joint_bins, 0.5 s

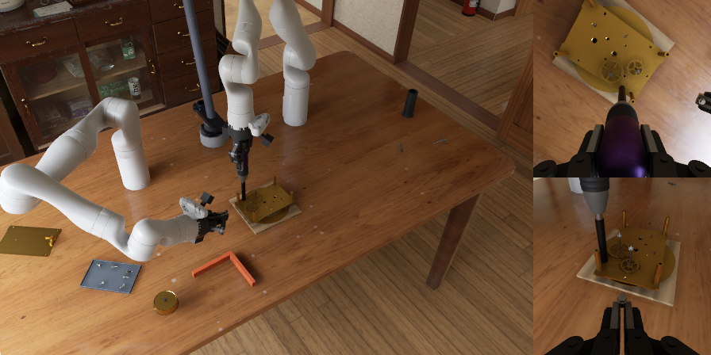R joints -51 82 -68 98 16 58 100, 431 -196 87, -30 82 -49, 94 34 0, 3. L joints 67 31 21 87 -12 63 -80, 351 -73 197, 1 -2 -100, 59 -81 2, 33. Camera 1343 -610 1194, -61 39 -69, 53 85 0

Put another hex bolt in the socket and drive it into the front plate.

128 128 128 128 128 128 128 0 128 128 128 128 128 128 128 0
